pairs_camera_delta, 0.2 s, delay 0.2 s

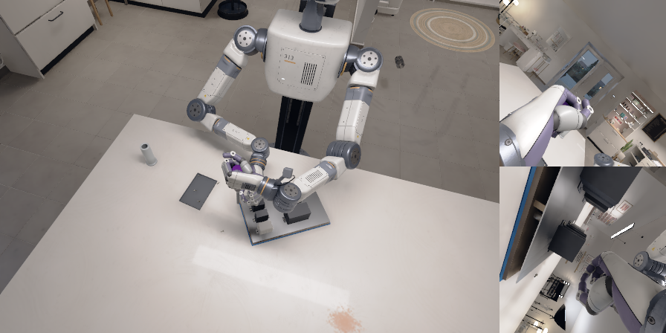R -28 127 1018, -73 64 -25, 68 62 -39, 0, tips 18 40 106, 19 53 108, 7 44 67, -10 42 59, -22 41 53. L -69 -36 858, -47 -75 45, 85 -27 45, 0, tips 37 -65 102, 20 -36 71, 6 -34 71, -9 -29 69, -21 -28 68. Base. Camera 1784, 2 -56 -83

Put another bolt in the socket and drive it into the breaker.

R: position x=-12 y=-21 z=+8 rotation rx=+0.2 ry=-4.8 rz=-7.0 thumb thumb_x=+0 thumb_y=+2 thumb_z=-1 index index_x=+1 index_y=-4 index_z=-2 middle middle_x=+0 middle_y=+0 middle_z=+0 ring ring_x=+0 ring_y=+0 ring_z=+0 little little_x=+0 little_y=+0 little_z=+0 | L: position x=+0 y=-1 z=+0 rotation rx=-0.4 ry=+0.2 rz=-0.1 thumb thumb_x=-3 thumb_y=-4 thumb_z=-2 index index_x=+2 index_y=-7 index_z=-15 middle middle_x=+0 middle_y=-8 middle_z=-16 ring ring_x=-1 ring_y=-13 ring_z=-20 little little_x=-2 little_y=-13 little_z=-23 | base forward=+0 left=+0 turn_left=+0.0
